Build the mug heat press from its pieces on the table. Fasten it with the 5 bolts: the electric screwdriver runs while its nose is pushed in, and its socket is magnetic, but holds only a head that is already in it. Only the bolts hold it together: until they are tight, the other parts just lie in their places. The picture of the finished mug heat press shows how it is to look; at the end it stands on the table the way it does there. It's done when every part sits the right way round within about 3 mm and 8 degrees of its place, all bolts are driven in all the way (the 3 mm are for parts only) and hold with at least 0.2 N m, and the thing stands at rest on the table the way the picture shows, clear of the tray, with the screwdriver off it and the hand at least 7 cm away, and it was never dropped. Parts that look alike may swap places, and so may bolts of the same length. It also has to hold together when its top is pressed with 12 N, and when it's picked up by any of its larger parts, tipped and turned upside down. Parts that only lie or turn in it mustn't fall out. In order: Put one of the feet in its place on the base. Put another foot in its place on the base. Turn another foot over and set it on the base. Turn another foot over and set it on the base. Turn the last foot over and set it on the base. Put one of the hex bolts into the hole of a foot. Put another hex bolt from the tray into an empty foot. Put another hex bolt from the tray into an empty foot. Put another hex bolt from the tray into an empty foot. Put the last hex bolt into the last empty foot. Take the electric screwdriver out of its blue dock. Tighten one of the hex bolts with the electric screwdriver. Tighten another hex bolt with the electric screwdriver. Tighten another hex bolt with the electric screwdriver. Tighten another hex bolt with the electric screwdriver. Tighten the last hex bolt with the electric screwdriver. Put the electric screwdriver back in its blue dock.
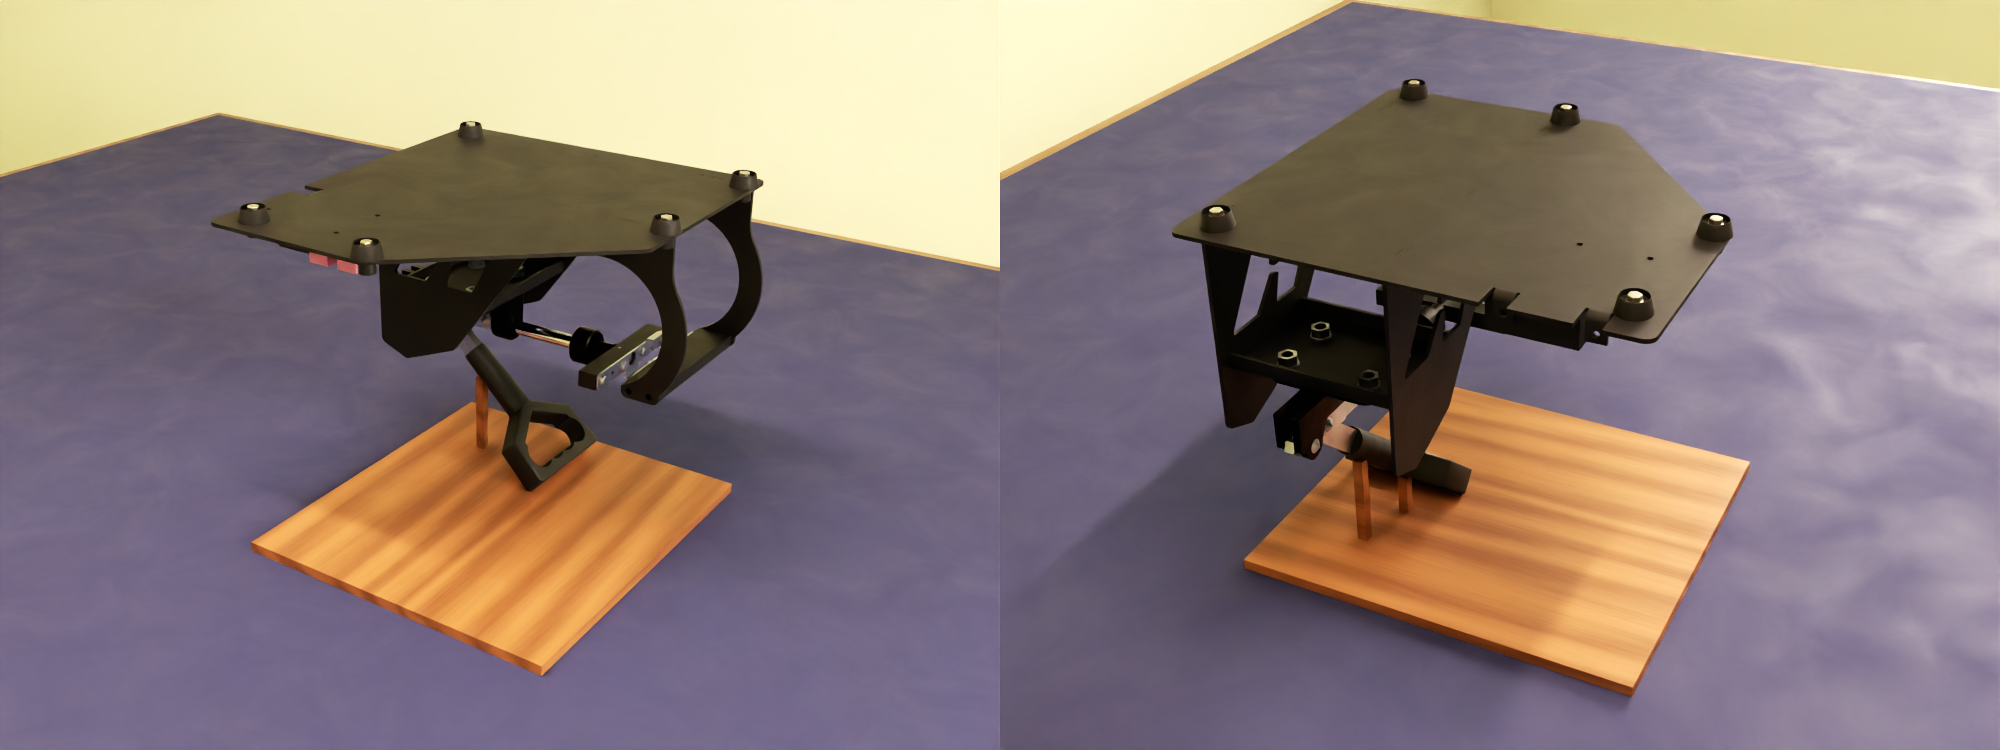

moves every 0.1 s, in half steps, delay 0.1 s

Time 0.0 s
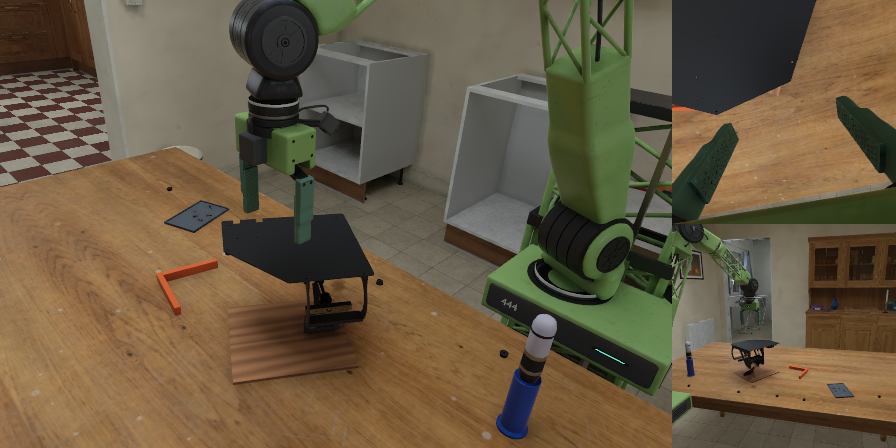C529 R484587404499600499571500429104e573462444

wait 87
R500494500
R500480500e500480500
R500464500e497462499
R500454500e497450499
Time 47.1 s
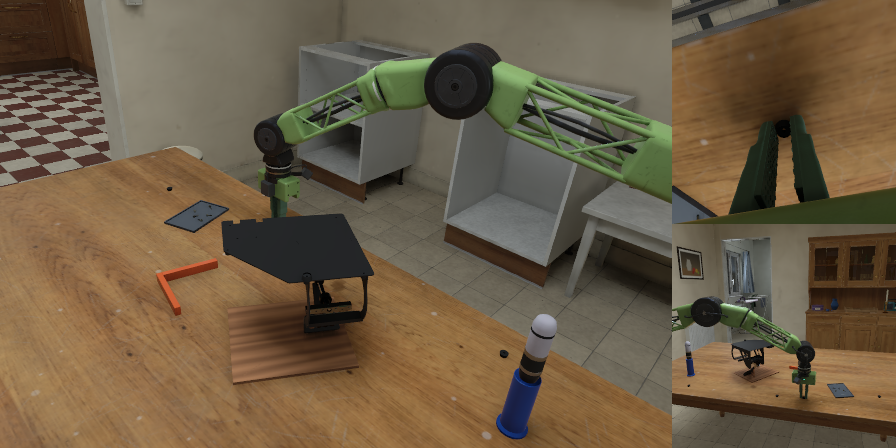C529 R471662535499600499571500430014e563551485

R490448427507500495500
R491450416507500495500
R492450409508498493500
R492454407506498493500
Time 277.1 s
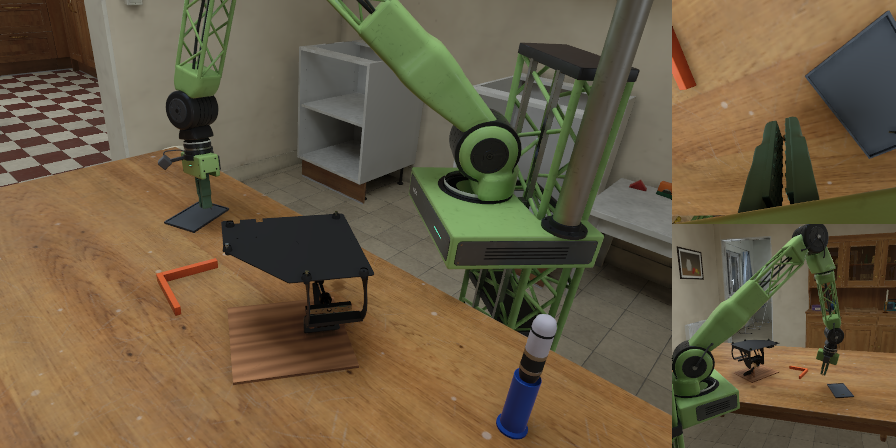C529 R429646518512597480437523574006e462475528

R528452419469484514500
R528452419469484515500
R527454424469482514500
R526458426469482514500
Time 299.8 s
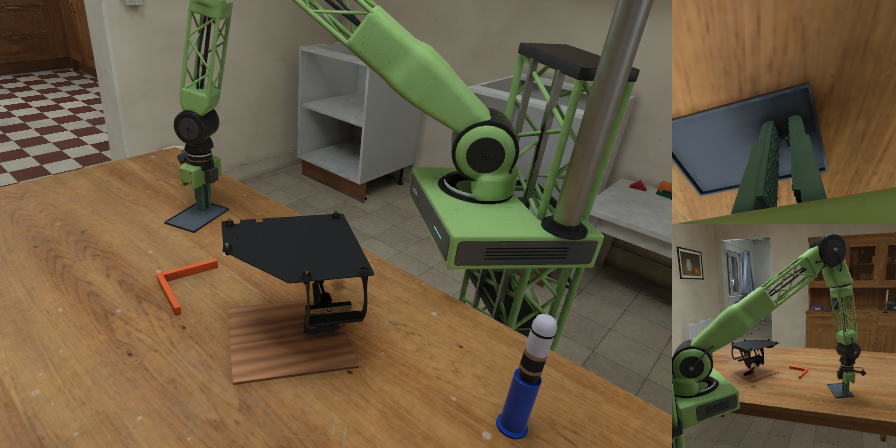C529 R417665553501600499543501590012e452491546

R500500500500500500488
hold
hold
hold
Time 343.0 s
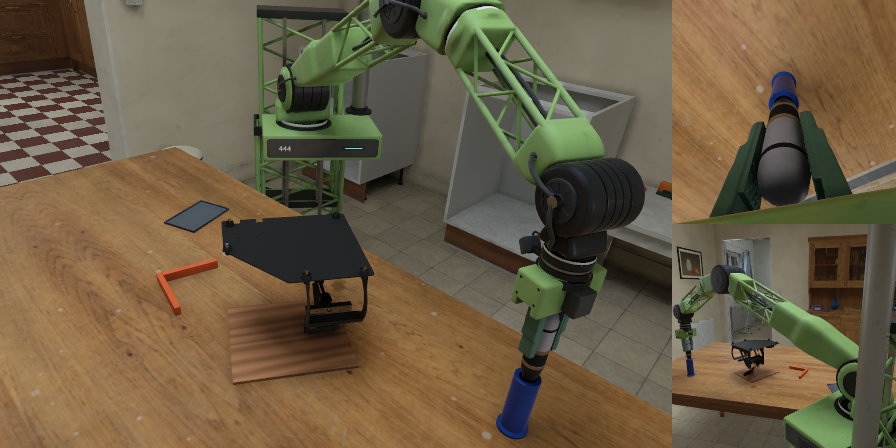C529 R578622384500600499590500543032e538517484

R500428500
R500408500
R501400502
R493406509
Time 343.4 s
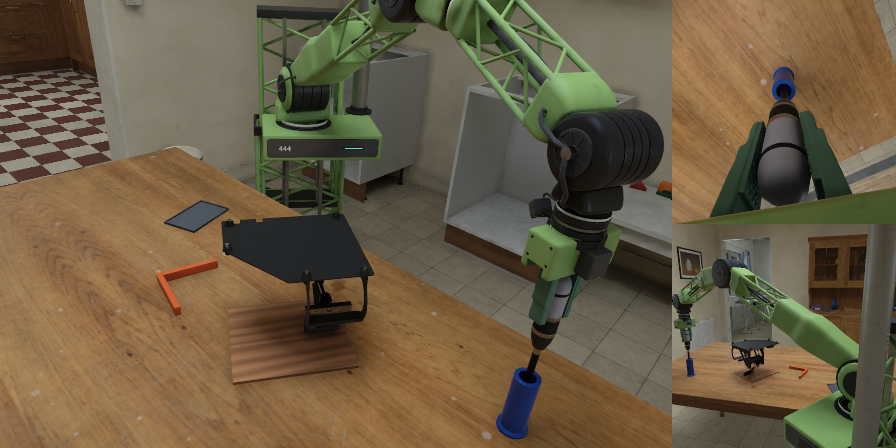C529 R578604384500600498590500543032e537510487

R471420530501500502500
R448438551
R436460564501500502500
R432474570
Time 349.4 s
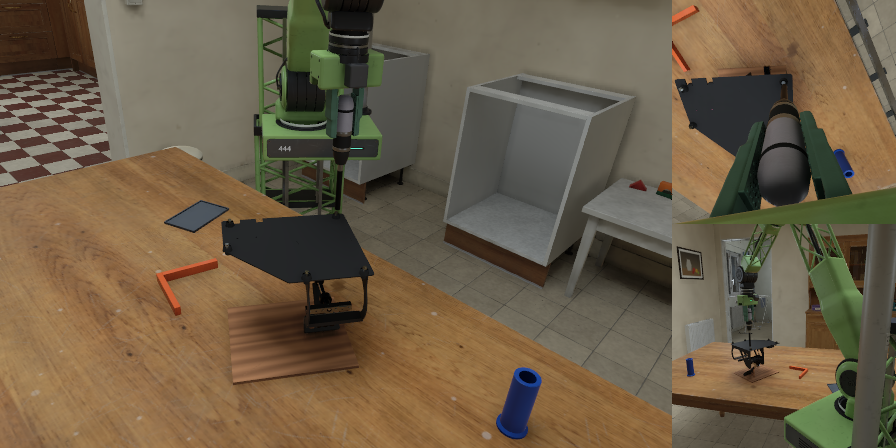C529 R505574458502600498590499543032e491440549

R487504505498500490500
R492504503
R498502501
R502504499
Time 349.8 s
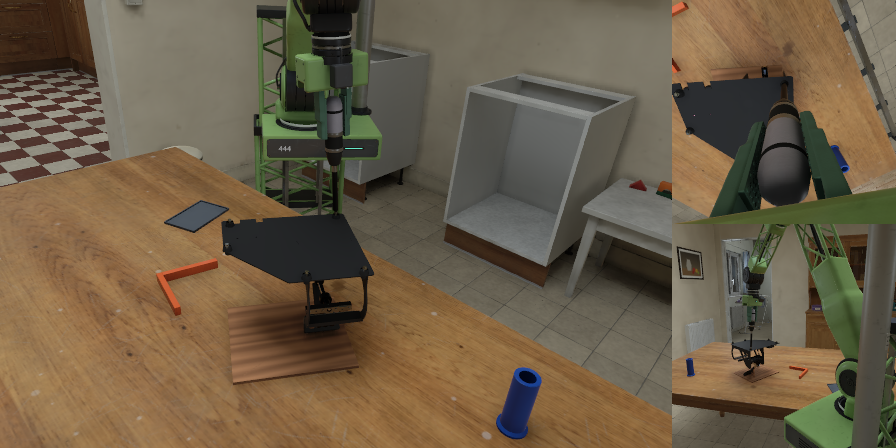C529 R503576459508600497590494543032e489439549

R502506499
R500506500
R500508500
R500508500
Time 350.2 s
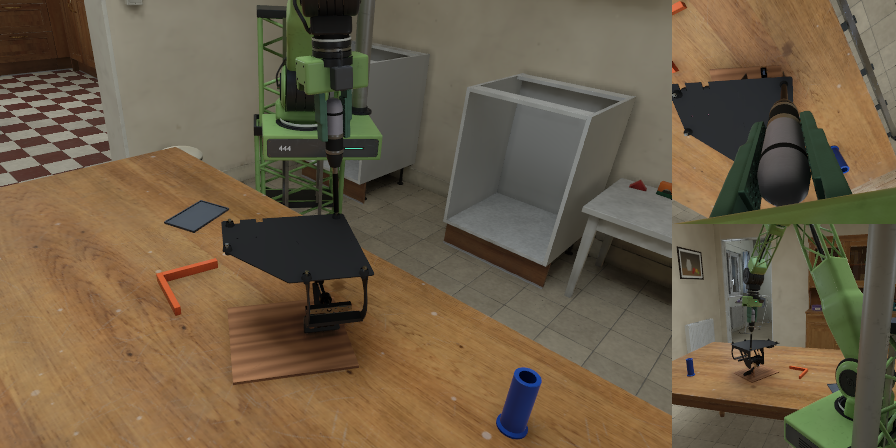C529 R503576459508600497590494543032e489440549

hold
hold
R498502501
R500498500
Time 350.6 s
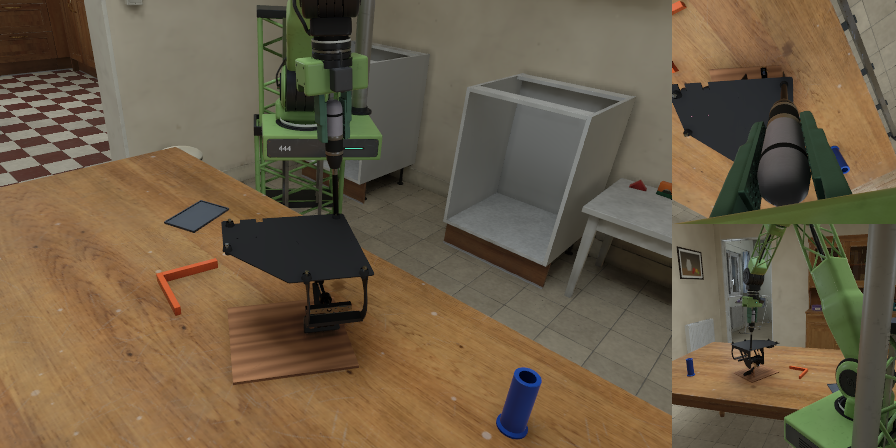C529 R503577459508600497590494543032e489440549

R500498500
hold
hold
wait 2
R504498499499500503500
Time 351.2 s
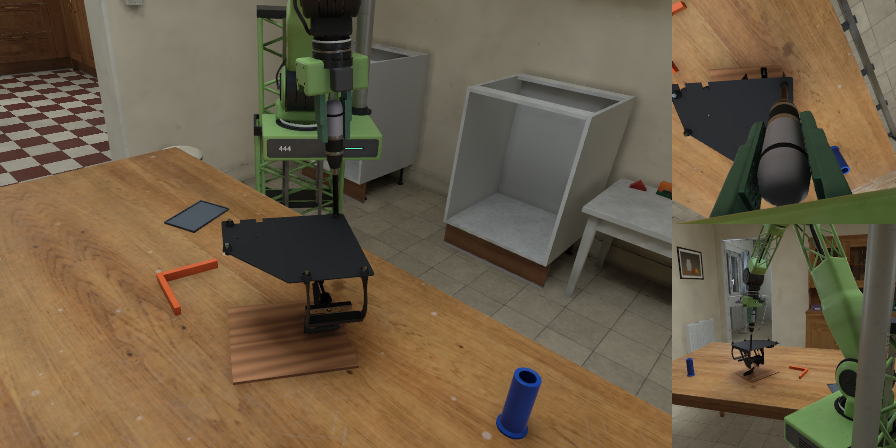C529 R503577459508600497590494543032e489440549

R509496497501500508500
R512496498502500510500
R512496498500500511500
R508500497500500506500
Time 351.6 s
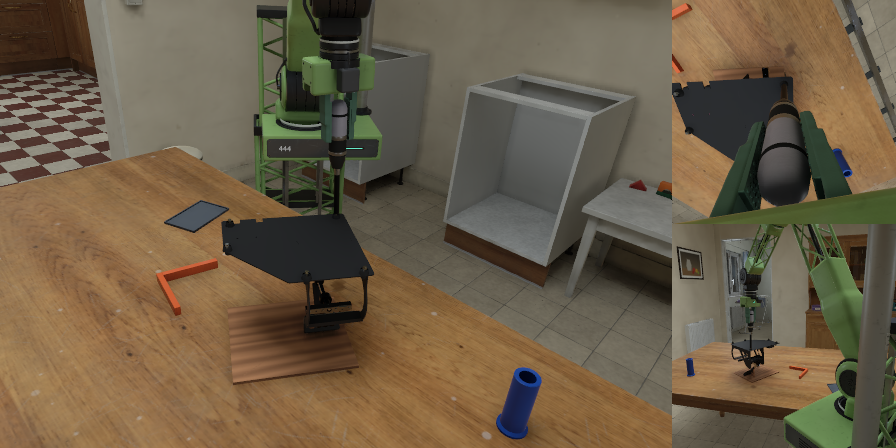C529 R505577459503600498590498543032e491440548

R504504499
R499506498
R500510500
hold
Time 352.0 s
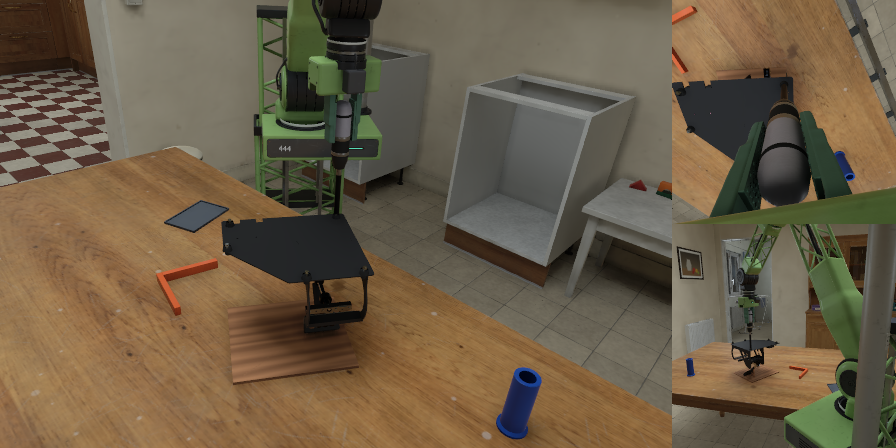C529 R506577458500600498590501543032e493441547

R500508500
hold
hold
hold
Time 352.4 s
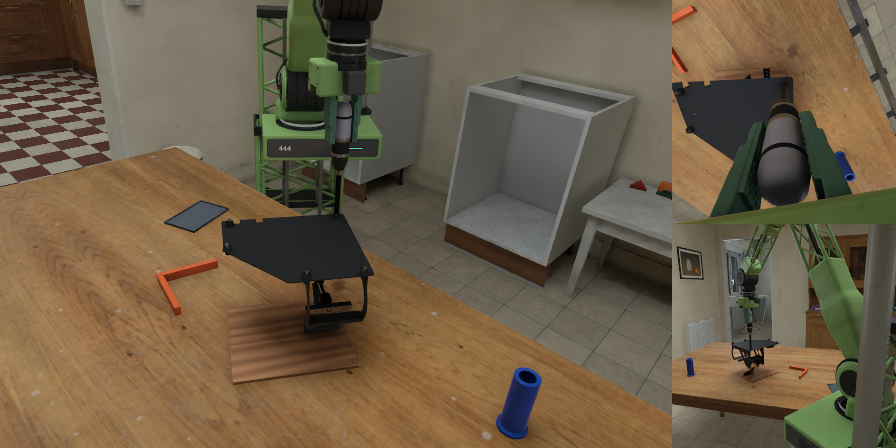C529 R506577458500600498590501543032e493441547

hold
R499508498
hold
hold
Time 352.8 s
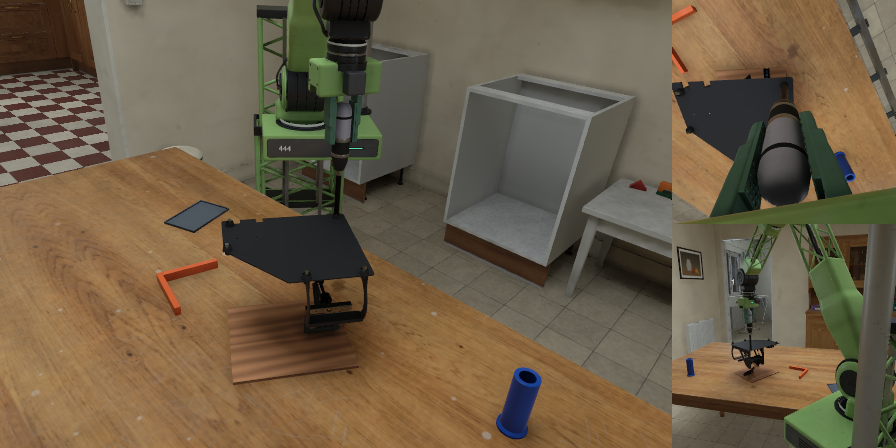C529 R506578458500600499590501543032e493441547

hold
hold
hold
R500508500
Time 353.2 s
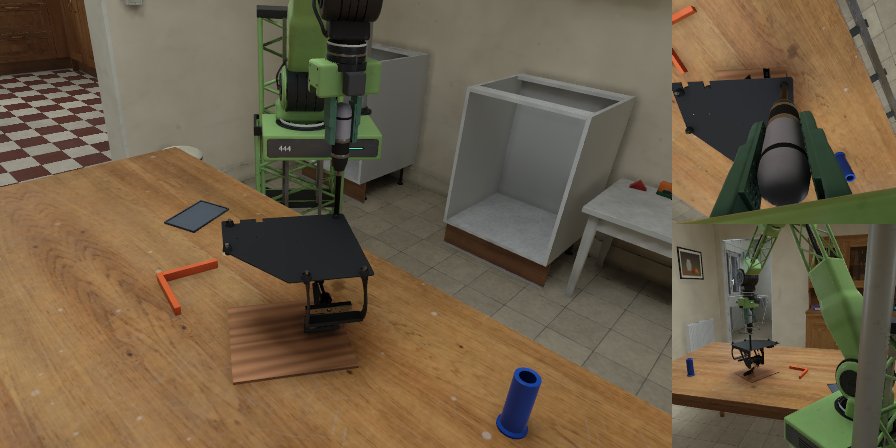C529 R506578458500600499590500543032e493441547

hold
hold
hold
hold
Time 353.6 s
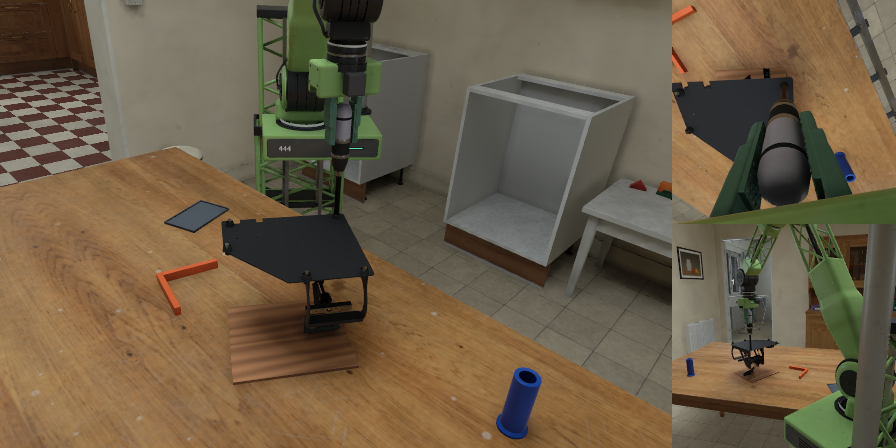C529 R506578458500600498590501543032e493441547

hold
hold
hold
hold
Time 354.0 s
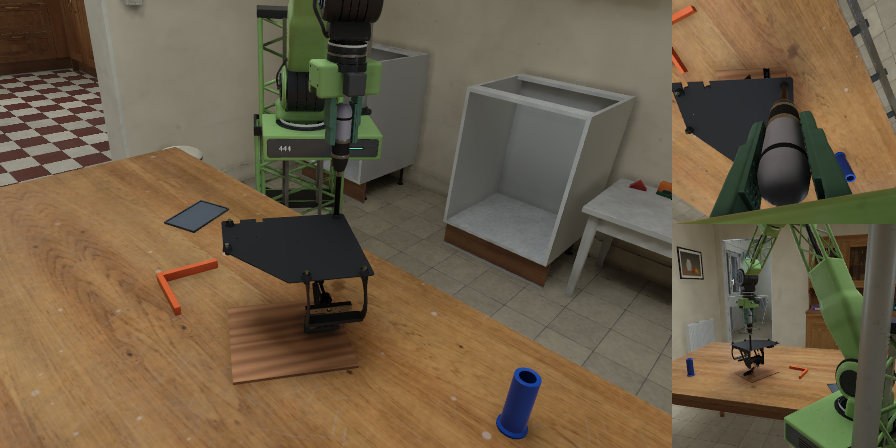C529 R506578458500600498590501543032e493441547

R500508500
hold
hold
hold
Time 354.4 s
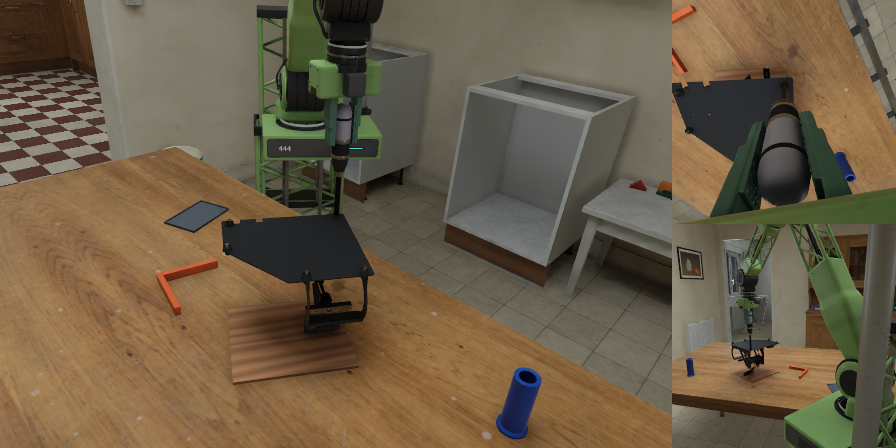C529 R506578459500600498590501543032e493441547

hold
hold
hold
R499508498
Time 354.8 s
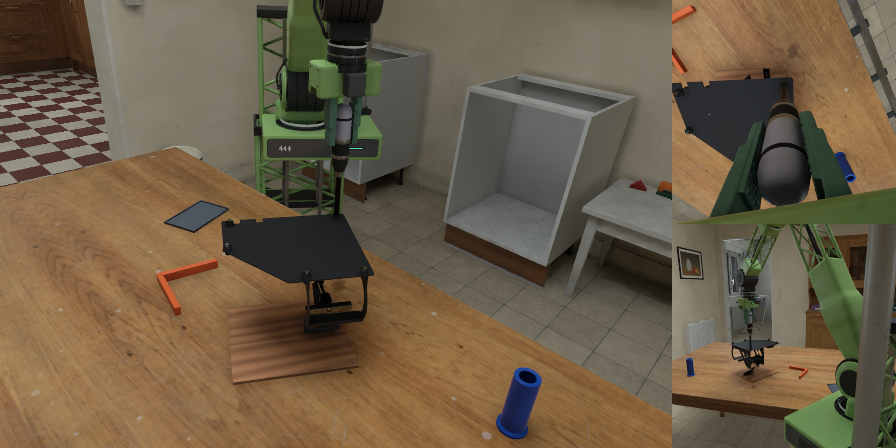C529 R506578459500600498590501543032e493441547

hold
hold
hold
hold
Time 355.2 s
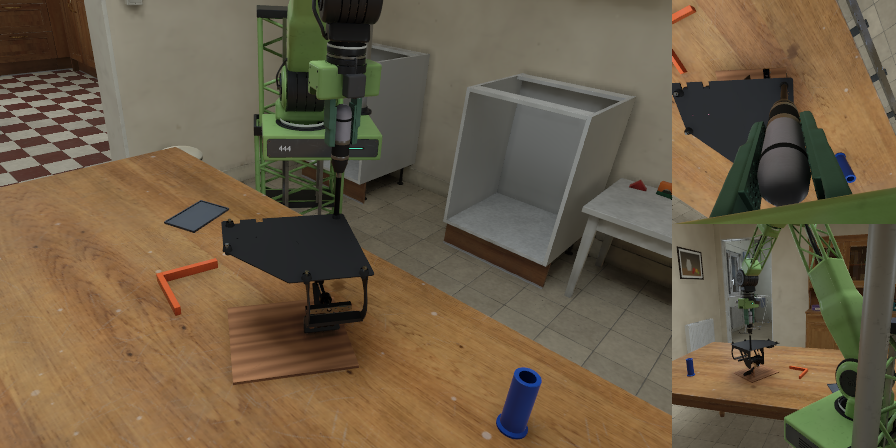C529 R506578458500600499590501543032e493441546

hold
hold
hold
hold
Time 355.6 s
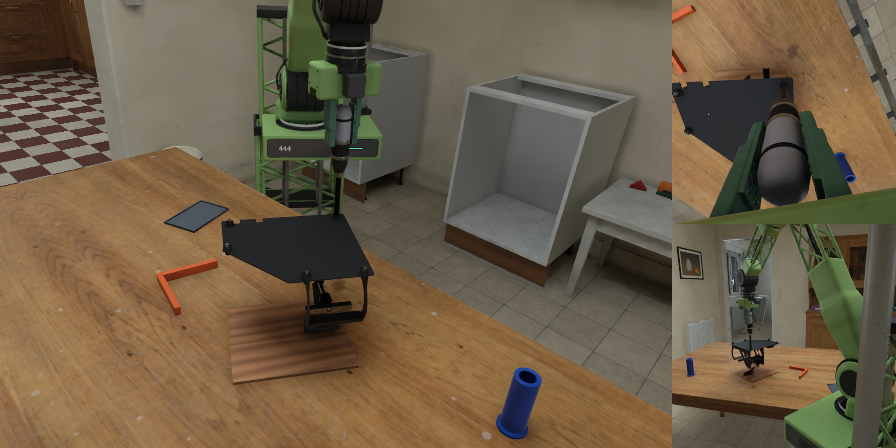C529 R506578458500600499590501544032e493441546

hold
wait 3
R500502500
R500492500
R489482498497502499500
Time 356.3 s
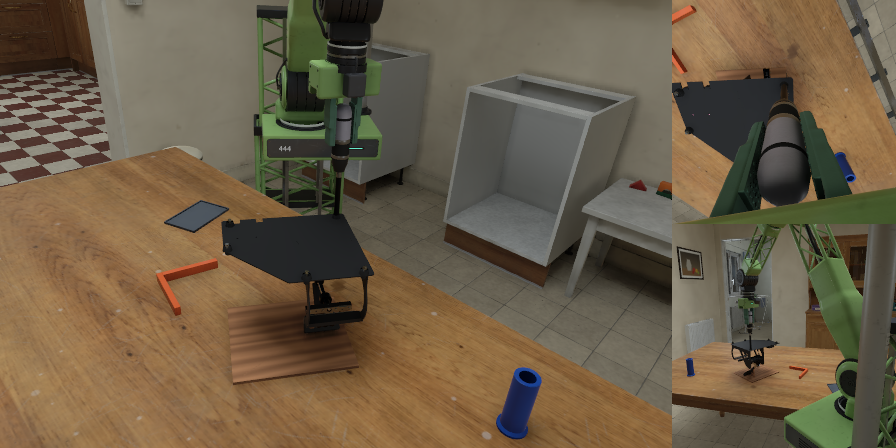C529 R506578458500600498590501543032e493441547

R468472493497508499500
R443472489497512497500
R424486483494516496500
R410494480494518496500
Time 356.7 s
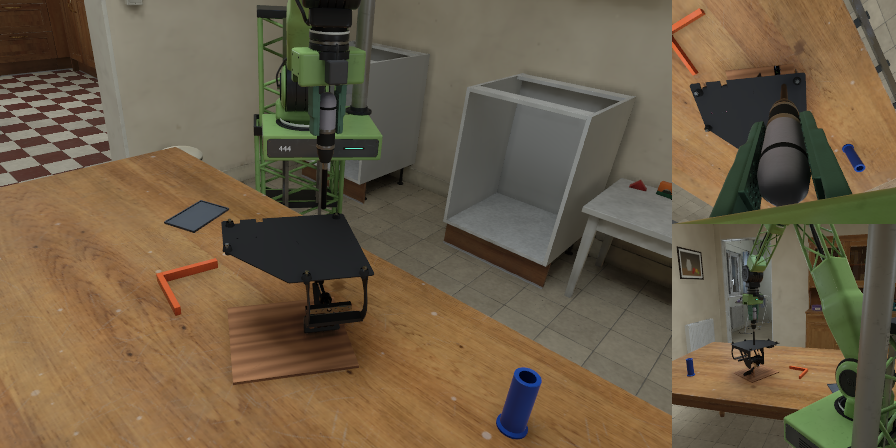C529 R495573456502600495593500536032e487439549

R406496481495518498500
R408496481495518498500
R408496481494518496500
R410496480494516496500
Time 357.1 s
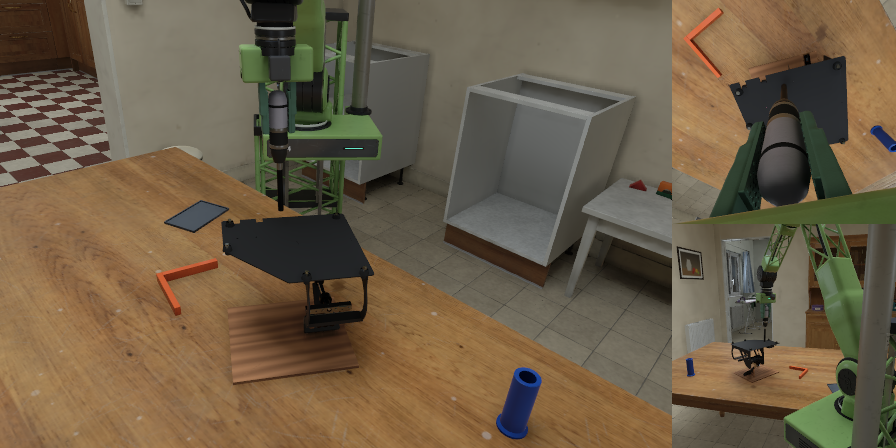C529 R477573452504600492597498524032e479440549

R417498482495516498500
R431500487496514500500
R448500491496510500500
R466502495497508499500
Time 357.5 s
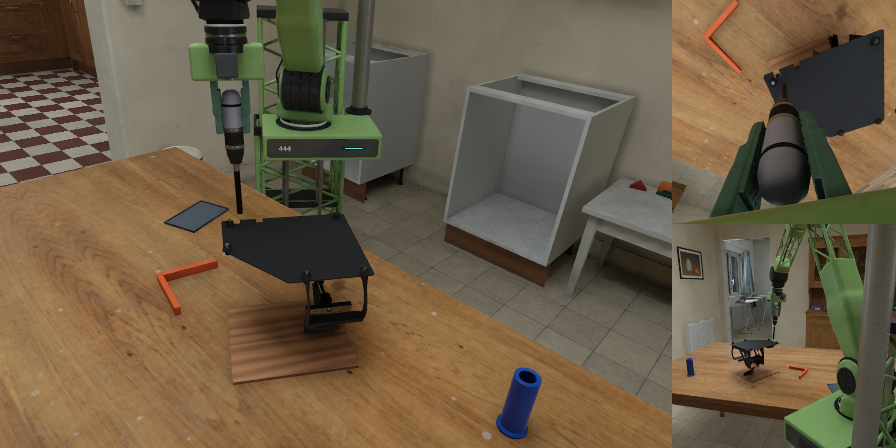C529 R459573448505599487599497513032e469441547

R482508498
R491508499498502501500
hold
hold
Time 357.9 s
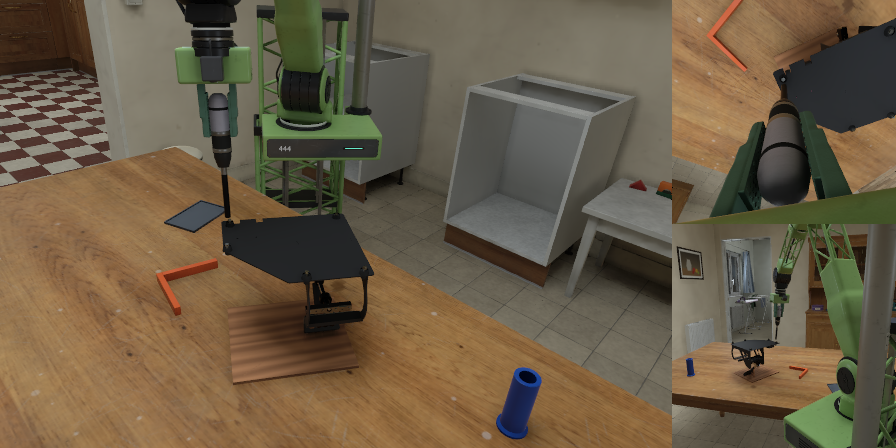C529 R456574448505599486599497510032e468441547

hold
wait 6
R501500502501500497500
hold
R500498500500500500500
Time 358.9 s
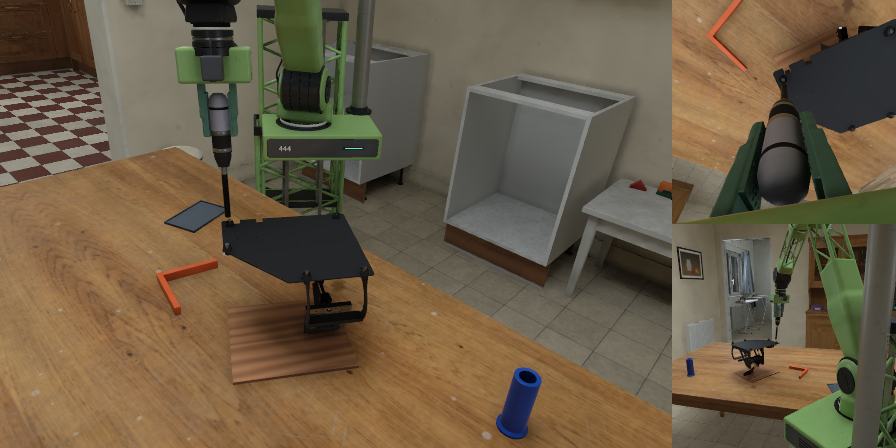C529 R456574448506599487599496510032e467441547

hold
R500498500
hold
hold
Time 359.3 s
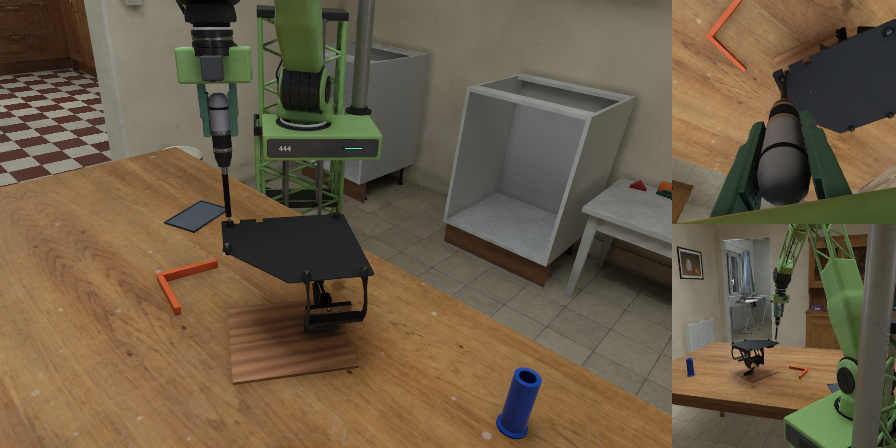C529 R456574448505599486599496510032e468441547

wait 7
R500500504
R500500506
R501500508
R502504510
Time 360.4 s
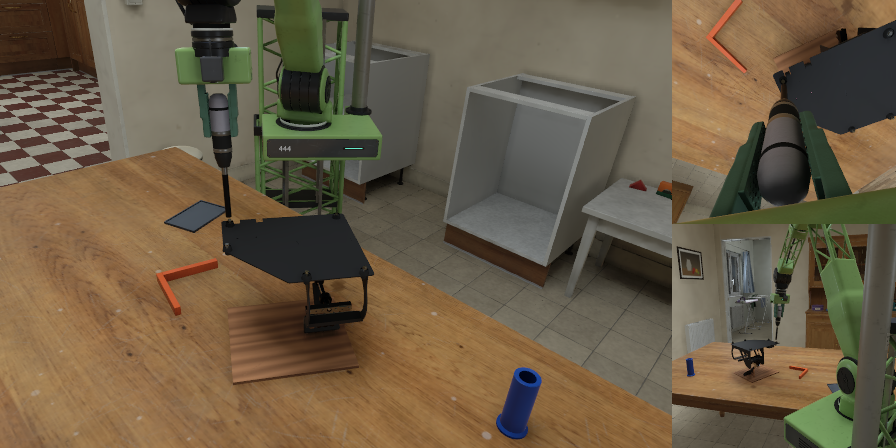C529 R456574449505599486599496510032e468441547

R501506508
R500506504
R501506502
R500504500
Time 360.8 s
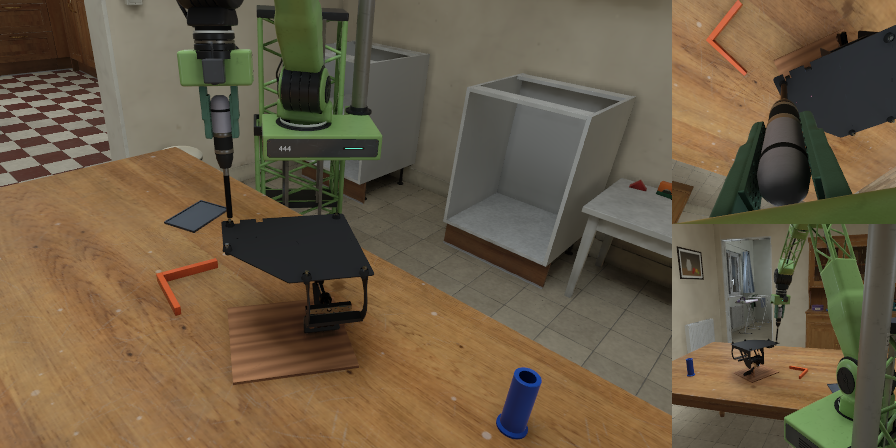C529 R456576450505599486599496510032e468441547

R502504499
R502506499
R501508497
R499510498
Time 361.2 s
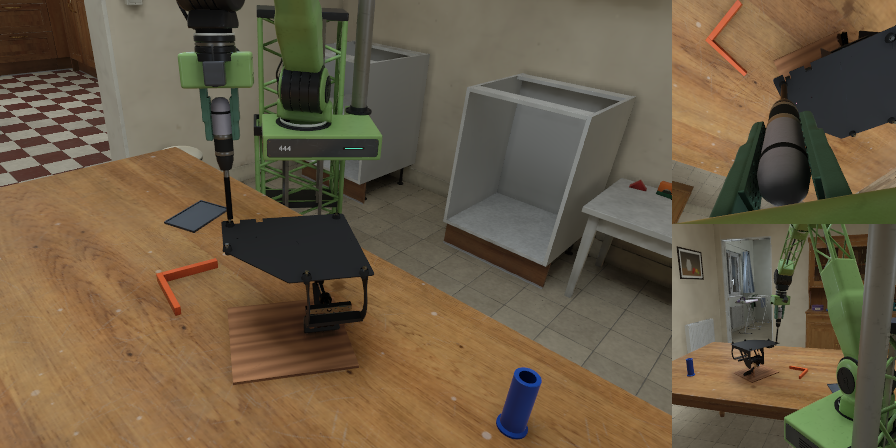C529 R457577450505599486599496510032e468441547

hold
hold
R503504501
R502500499
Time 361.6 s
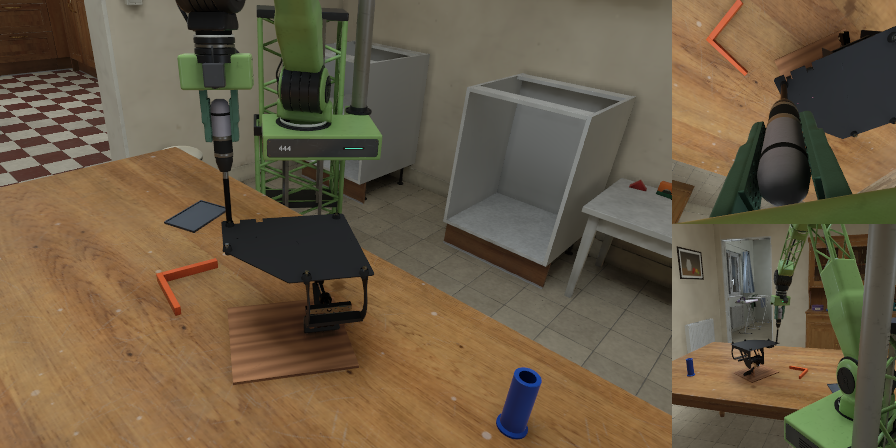C529 R456577450505599486599497510032e468441547

R500498500
hold
hold
R503500501
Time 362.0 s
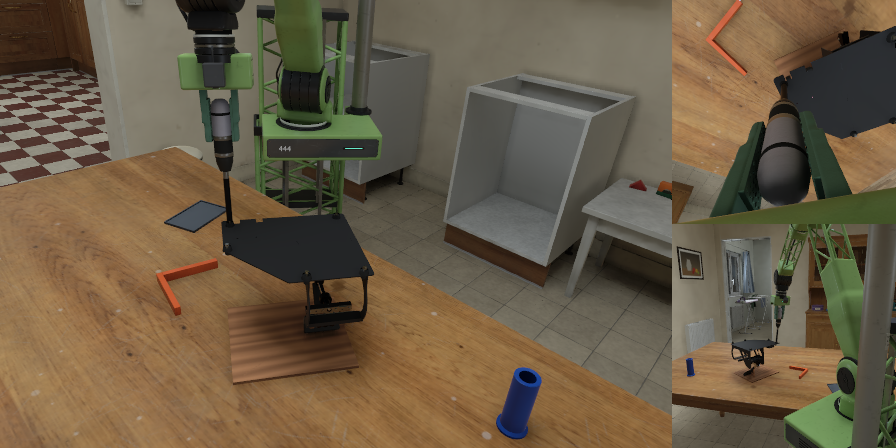C529 R456577450505599486599496510032e467441547

hold
R503500497504500500500
R504498488510500503500
R508498480515500505500
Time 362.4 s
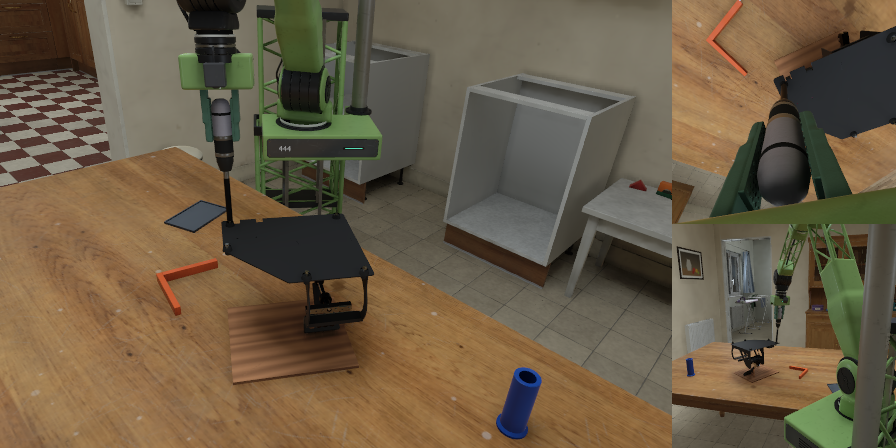C529 R457577450504599488599497510032e468442545

R510498479517500506500
R508500482513500506500
R504502492
R500506500502500499500
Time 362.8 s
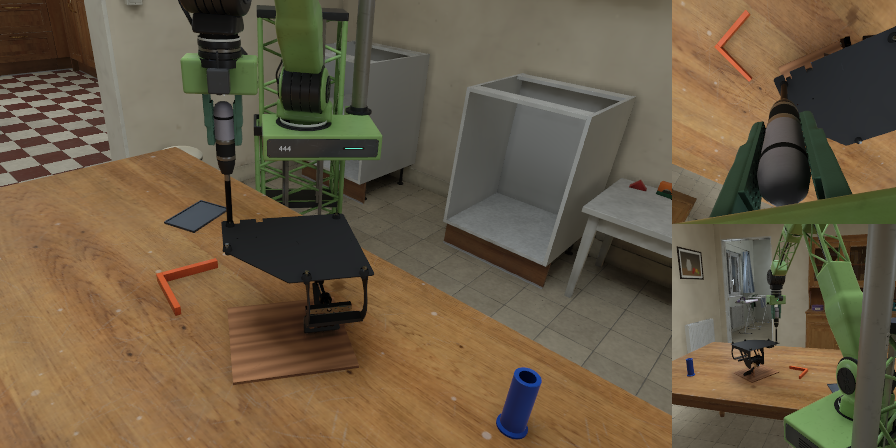C529 R458577446499600499600501510032e470445539

R500510500
R500512500
hold
hold
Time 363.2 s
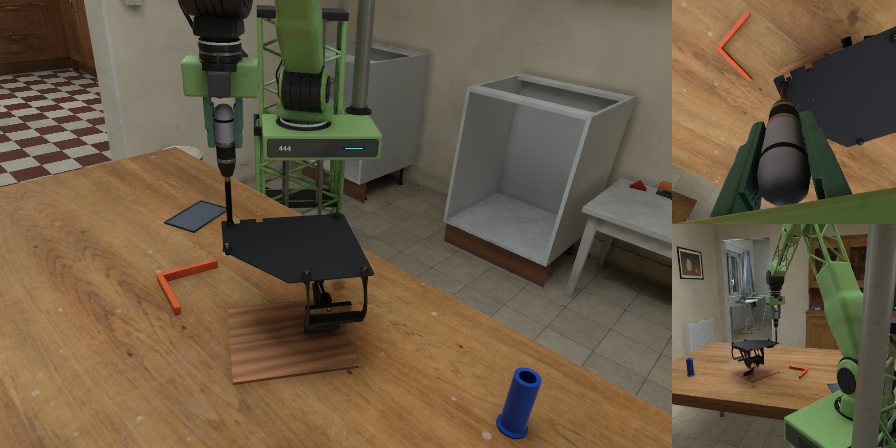C529 R458577446499600499600501510032e470446538

hold
hold
hold
R500508500
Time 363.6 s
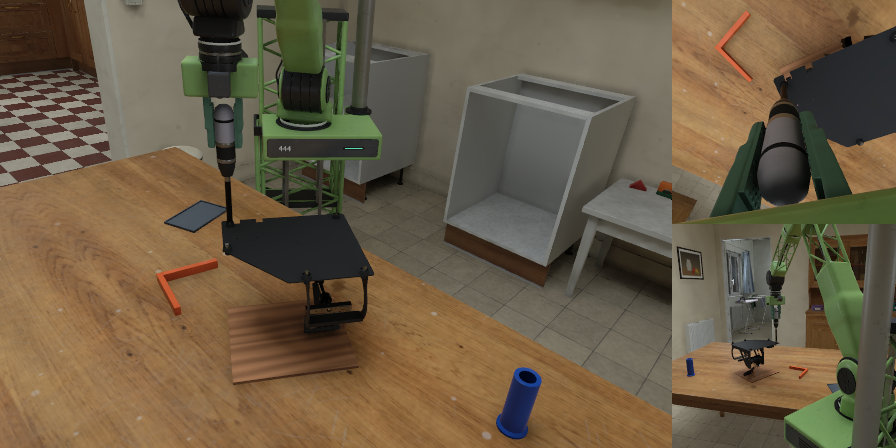C529 R458577446500600499600500510032e470446538

hold
hold
hold
hold
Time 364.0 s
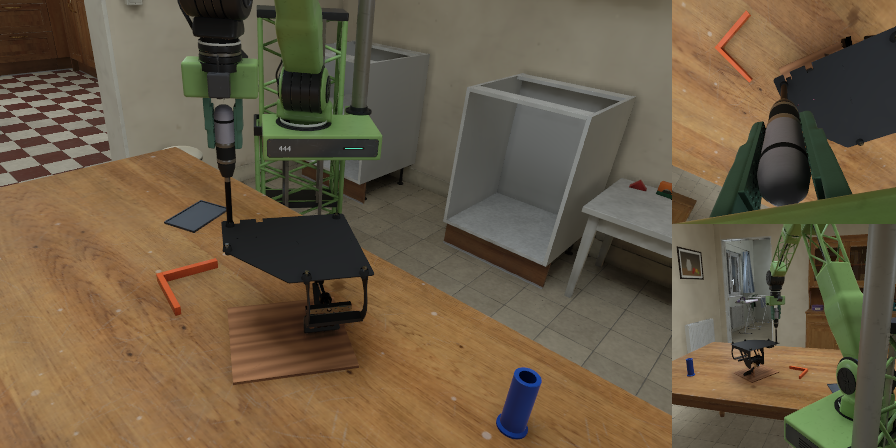C529 R458578446500600499600501510032e470446538

hold
hold
hold
R500508500
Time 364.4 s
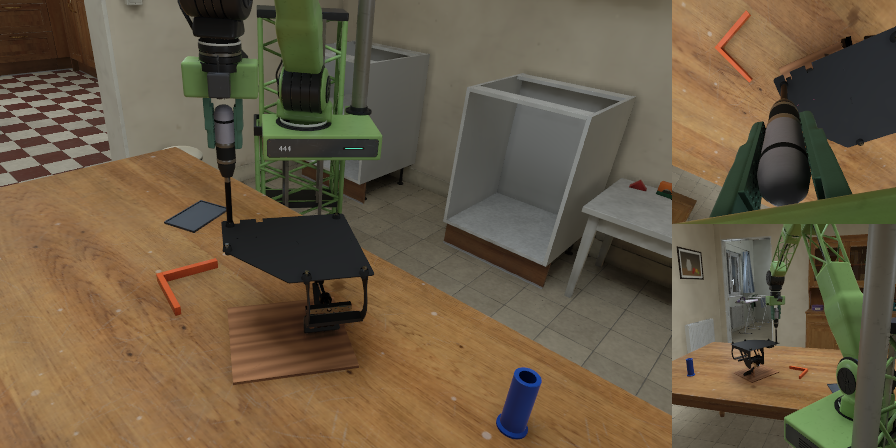C529 R458578446500600499600501510032e470446538

hold
hold
hold
hold
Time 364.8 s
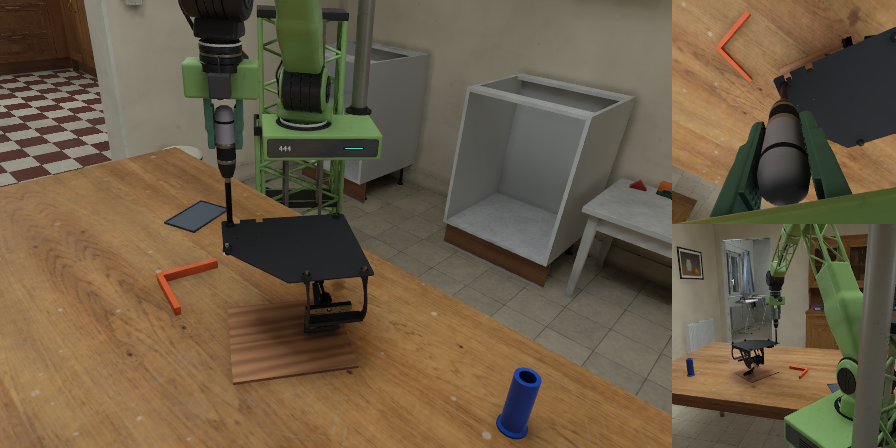C529 R458578446499600499600501510032e470446538

hold
hold
hold
R501508502
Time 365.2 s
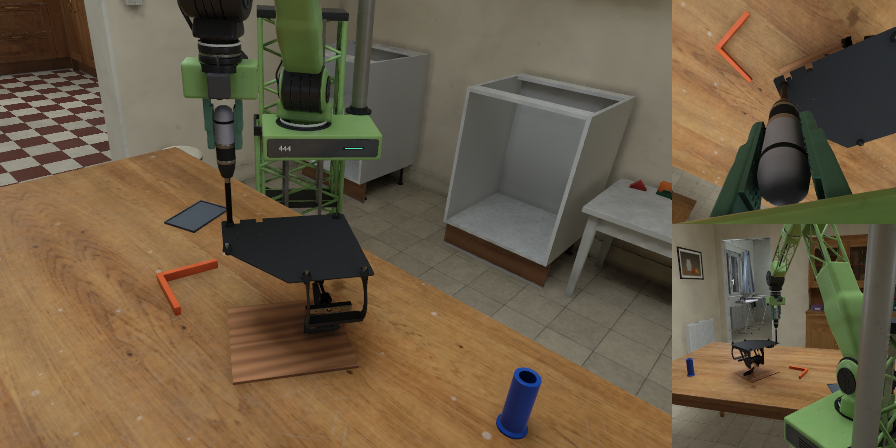C529 R458578446500600499600500510032e470446538

hold
hold
hold
hold
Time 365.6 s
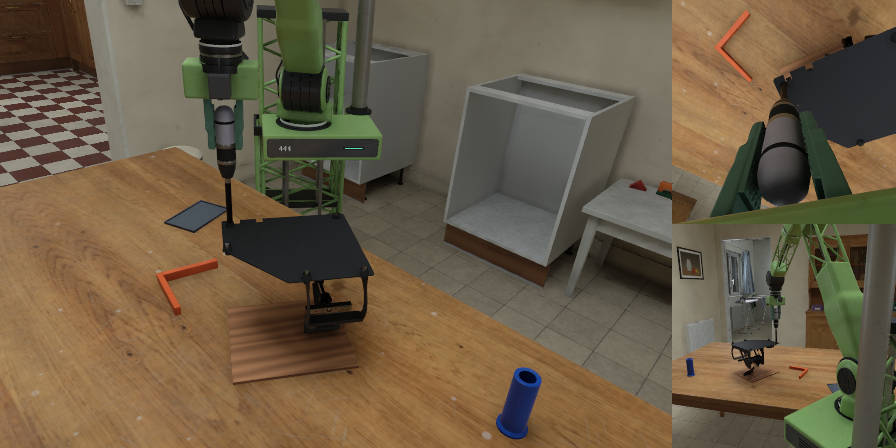C529 R458578446499600499600501510032e470446538

hold
hold
R500508500
hold
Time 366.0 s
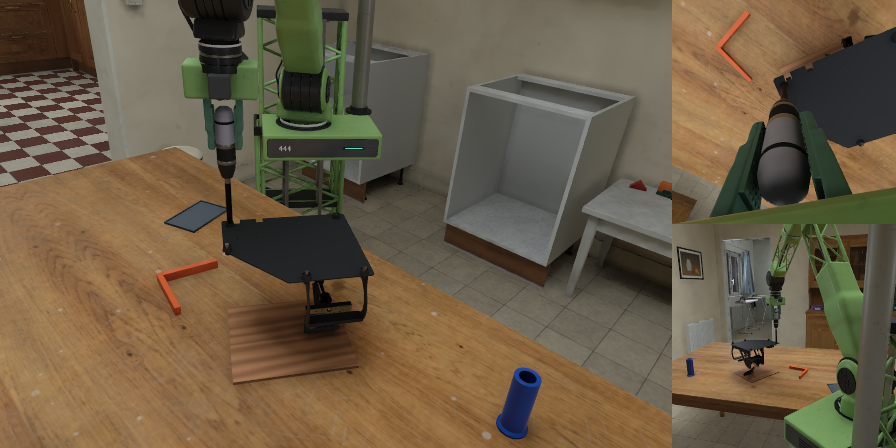C529 R458578446499600499600501510032e470446538

hold
hold
hold
hold
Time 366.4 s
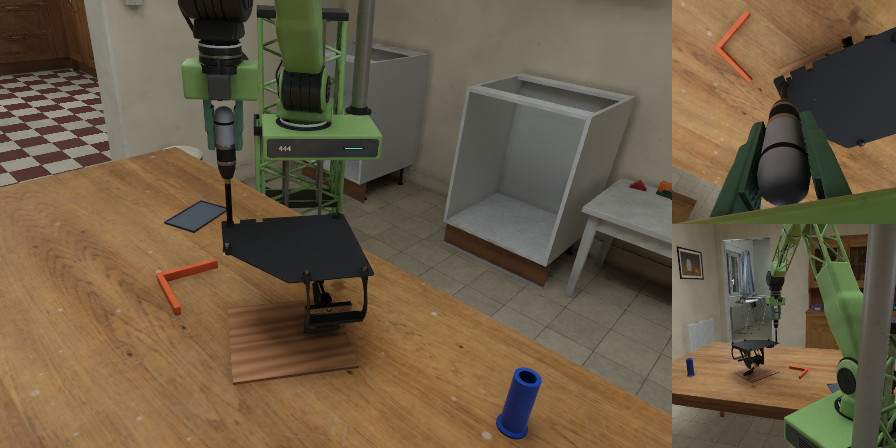C529 R458578446500600499599501510032e470446538

hold
hold
hold
hold
